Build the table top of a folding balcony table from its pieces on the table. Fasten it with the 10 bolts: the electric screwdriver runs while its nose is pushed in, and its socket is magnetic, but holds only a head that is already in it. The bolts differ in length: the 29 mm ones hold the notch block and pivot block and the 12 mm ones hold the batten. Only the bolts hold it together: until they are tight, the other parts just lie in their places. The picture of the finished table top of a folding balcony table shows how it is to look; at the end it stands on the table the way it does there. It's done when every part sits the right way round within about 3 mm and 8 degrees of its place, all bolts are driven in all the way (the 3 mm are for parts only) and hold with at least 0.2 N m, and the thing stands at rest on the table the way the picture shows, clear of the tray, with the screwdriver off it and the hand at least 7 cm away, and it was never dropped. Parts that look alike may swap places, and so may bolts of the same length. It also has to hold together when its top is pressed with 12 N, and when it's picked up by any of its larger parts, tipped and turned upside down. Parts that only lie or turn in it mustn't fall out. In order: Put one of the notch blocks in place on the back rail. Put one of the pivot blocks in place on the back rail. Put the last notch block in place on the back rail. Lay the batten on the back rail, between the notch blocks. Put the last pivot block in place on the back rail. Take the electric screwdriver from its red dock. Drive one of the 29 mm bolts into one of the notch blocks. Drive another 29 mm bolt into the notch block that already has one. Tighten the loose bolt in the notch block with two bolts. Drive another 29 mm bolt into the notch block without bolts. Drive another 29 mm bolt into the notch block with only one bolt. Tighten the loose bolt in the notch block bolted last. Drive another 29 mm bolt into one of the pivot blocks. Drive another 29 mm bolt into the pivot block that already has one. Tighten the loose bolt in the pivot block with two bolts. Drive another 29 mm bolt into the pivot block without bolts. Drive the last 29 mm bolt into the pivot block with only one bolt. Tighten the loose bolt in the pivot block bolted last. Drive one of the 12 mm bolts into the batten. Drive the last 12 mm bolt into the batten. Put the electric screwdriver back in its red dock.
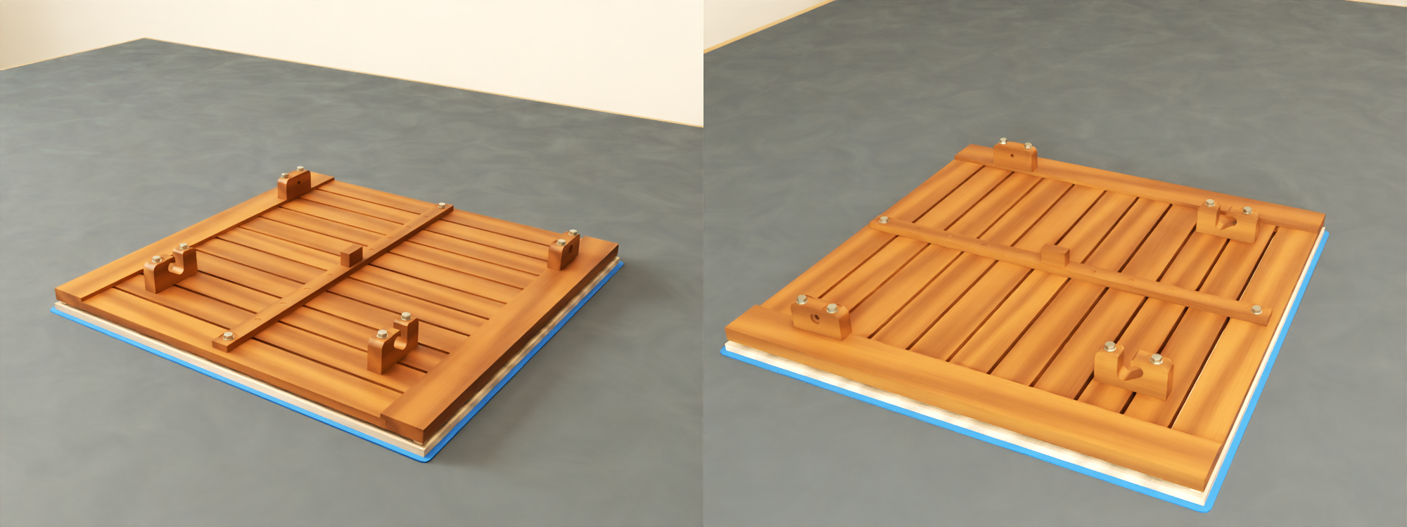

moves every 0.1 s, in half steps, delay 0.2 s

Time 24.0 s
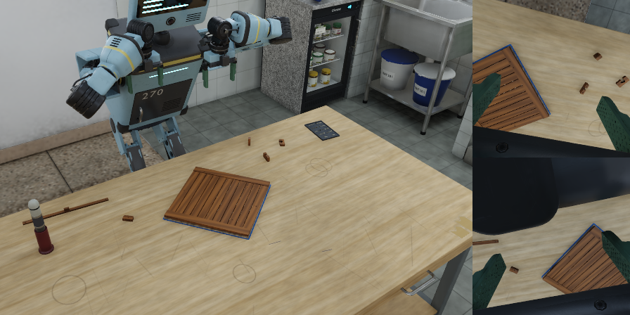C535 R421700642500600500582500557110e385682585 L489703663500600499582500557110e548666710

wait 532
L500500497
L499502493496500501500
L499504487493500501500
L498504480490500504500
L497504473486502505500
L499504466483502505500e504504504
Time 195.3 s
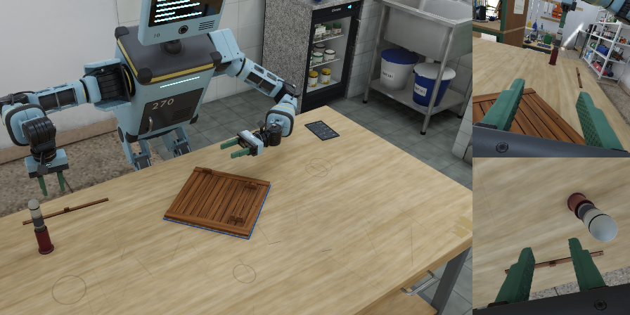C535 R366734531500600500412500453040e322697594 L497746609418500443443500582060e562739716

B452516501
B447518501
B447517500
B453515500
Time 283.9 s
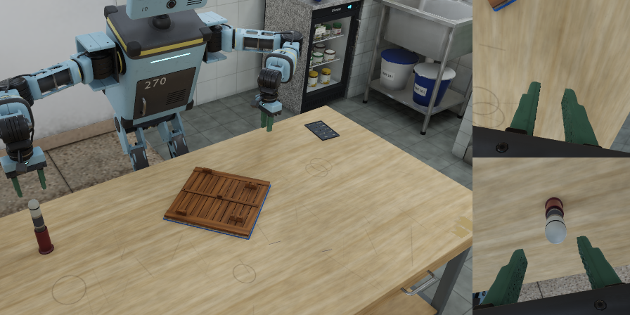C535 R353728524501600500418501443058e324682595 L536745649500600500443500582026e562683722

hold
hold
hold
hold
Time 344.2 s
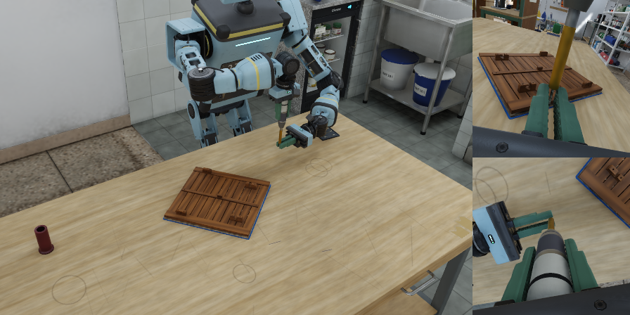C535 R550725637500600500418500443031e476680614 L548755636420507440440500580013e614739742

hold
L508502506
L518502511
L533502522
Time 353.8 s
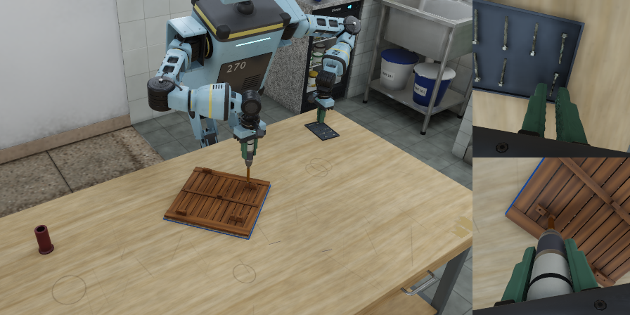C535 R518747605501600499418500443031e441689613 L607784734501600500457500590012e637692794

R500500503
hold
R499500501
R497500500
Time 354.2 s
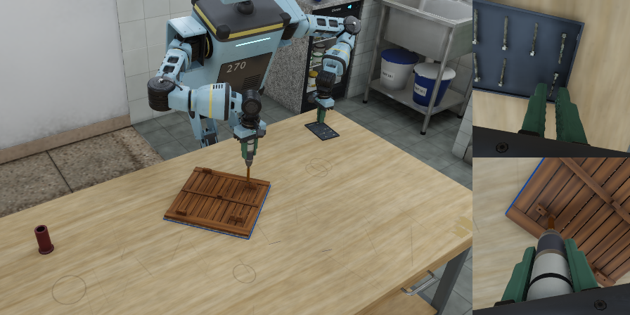C535 R518747605501600499418500443031e441689613 L607784734501600500457500590012e637692794

hold
R497500497
R500498497
R502498496
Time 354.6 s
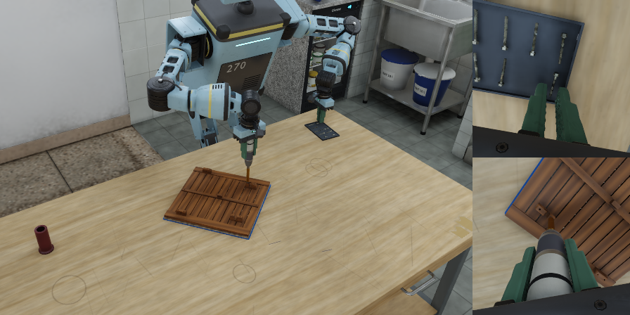C535 R518747605501600499418500443031e440690613 L607784734501600500457500590012e637692794

R503500497
R503500500
R503500503
R503500503
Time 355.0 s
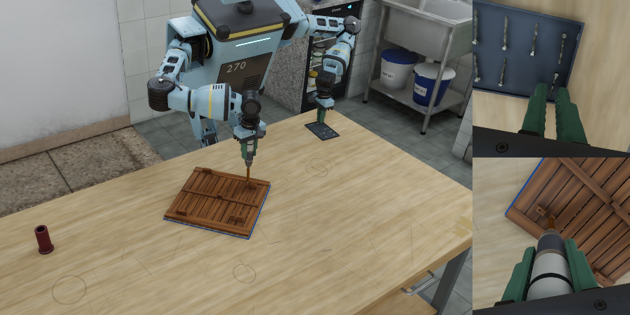C535 R518747605501600499418500443031e441690613 L607784734501600500457500590012e637692794

R501500504
R498500504
R497498503
R496500498
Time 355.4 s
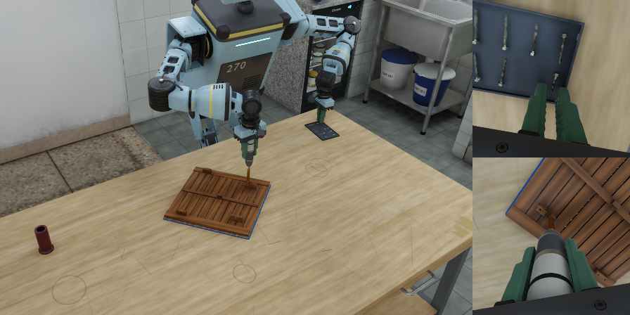C535 R518747605501600499418500443031e441690613 L607784734501600500457500590012e637692794

hold
R497500497
R501500499
hold
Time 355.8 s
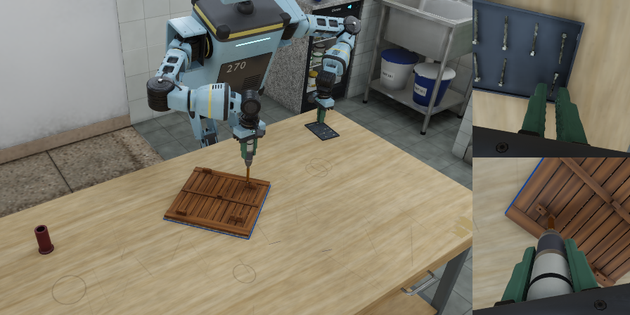C535 R518747605501600499418500443031e440690613 L607784734501600500457500590012e637692795

hold
hold
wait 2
Re504574513
hold
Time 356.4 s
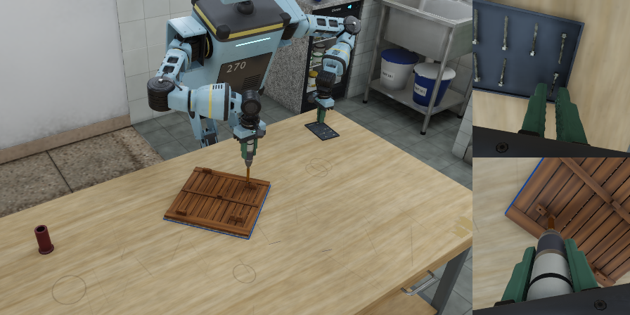C535 R518748605501600499418500443031e441690613 L607784734501600500457500590012e637692794

hold
hold
R499504499
R499506499
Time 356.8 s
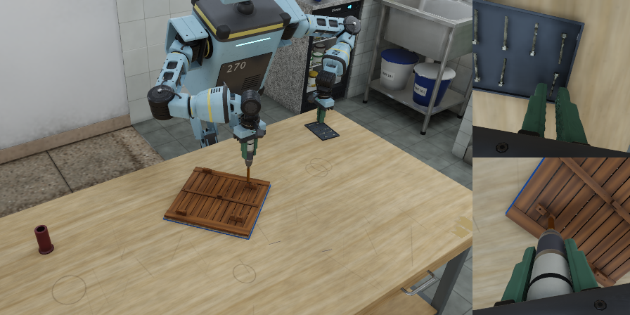C535 R518747605501600499418500443031e441699615 L607784734501600500457500590012e637692794

R497510500
R497510500
hold
R500508500
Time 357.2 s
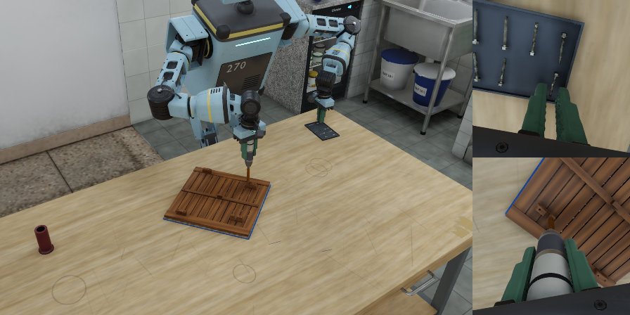C535 R518748605501600499418500443031e441699615 L607784734501600500457500590012e637692794

R500508500
hold
hold
R497506500
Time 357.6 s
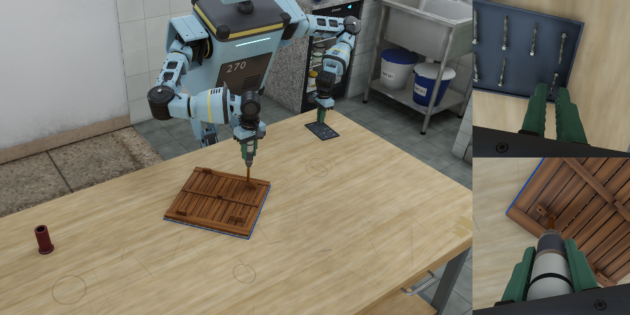C535 R518748605502600499418501443031e441699615 L607784734501600500457500590012e637692794

hold
R501506499501502499500
hold
hold
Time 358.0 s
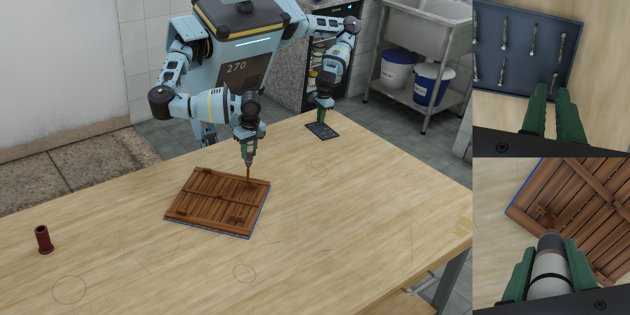C535 R518748605501600501418501442031e441699615 L607784734501600500457500590012e637692794

hold
hold
hold
hold
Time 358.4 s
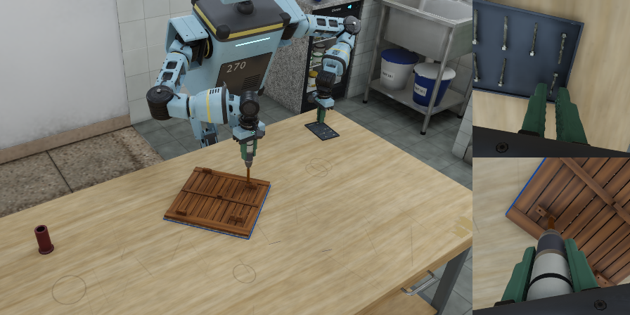C535 R518749605501600497418499442031e441699615 L607784734501600500457500590012e637692794

hold
hold
hold
hold
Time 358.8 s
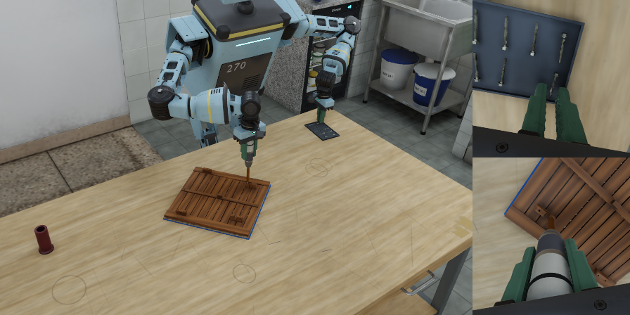C535 R518748605501600499418500443031e441699615 L607784734501600500457500590012e637692794

hold
hold
hold
hold
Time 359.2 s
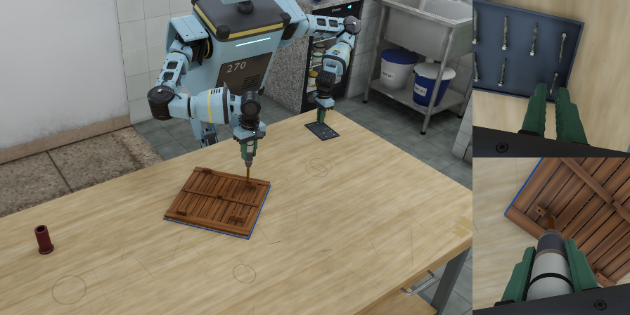C535 R518748605501600499418500443031e441699615 L607784734501600500457500590012e637692794

hold
hold
hold
hold
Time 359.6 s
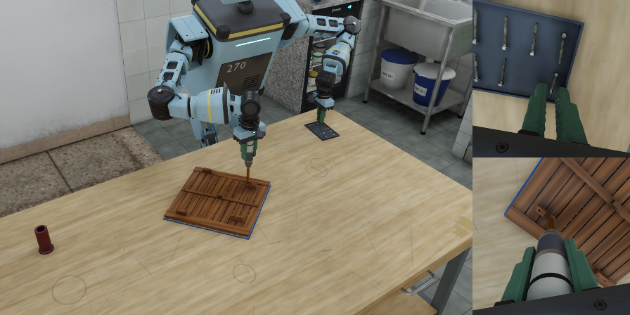C535 R518749605501600499418500443031e441699615 L607784734501600500457500590012e637692794

hold
hold
hold
hold
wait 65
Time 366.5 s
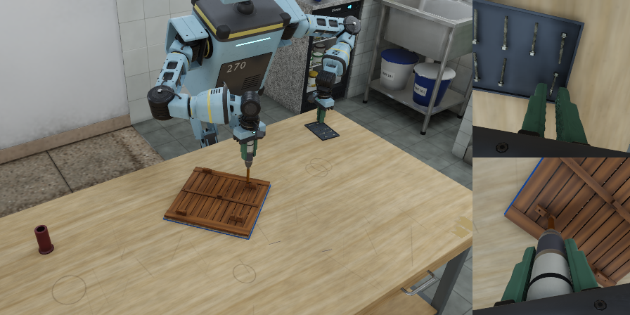C535 R518749605501600499418500443031e441699615 L607784734501600500457500590012e637692794

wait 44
R500504500
R500500500
R500498500
R501498501
R501496501
R501494501
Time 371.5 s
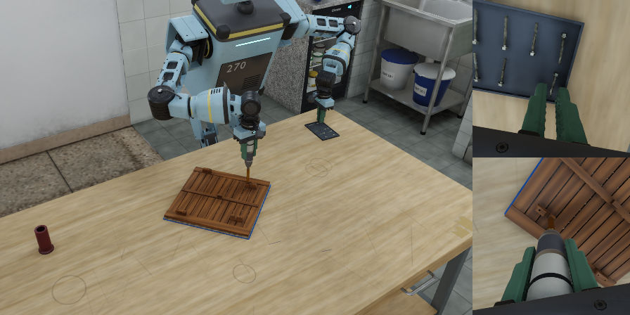C535 R518748605501600499418500443031e441699615 L607784734501600500457500590012e637692794

hold
R500494500
hold
hold
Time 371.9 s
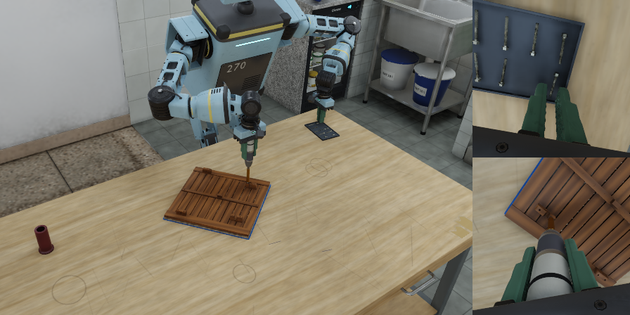C535 R518748605501600499418500443031e441699615 L607784733501600500457500590012e637692795

hold
hold
hold
hold
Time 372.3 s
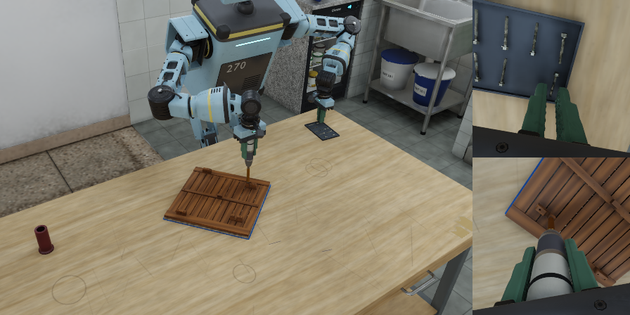C535 R518748605501600499418500443031e441699615 L607784734501600500457500590012e637692795

hold
hold
hold
R500498500
R500496500
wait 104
L499502499
L497504497
L496504496500498500500
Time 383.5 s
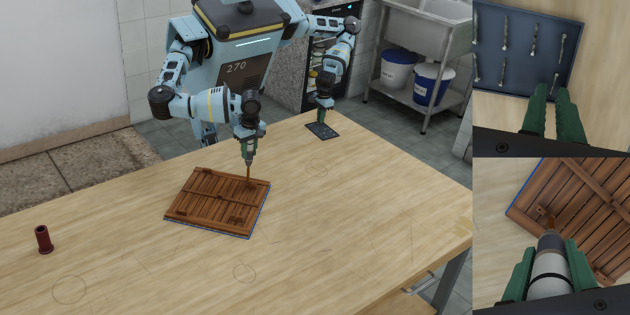C535 R518747605501600499418500443031e441699615 L607784734501600500457500590012e637692794

L496504496
L497504497
L500506500
L501506501
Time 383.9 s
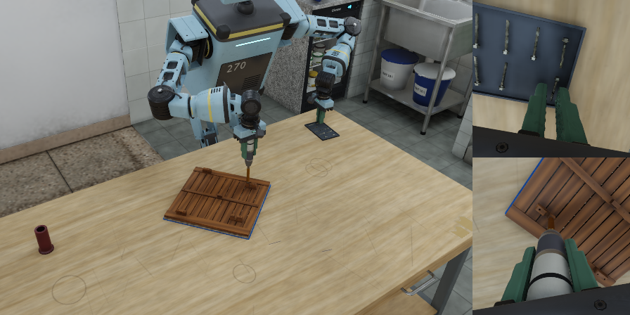C535 R518747605501600499418500443031e441699615 L606785732501600500457500590012e638693793

L500506500
L500504500
L500504500
L499504501
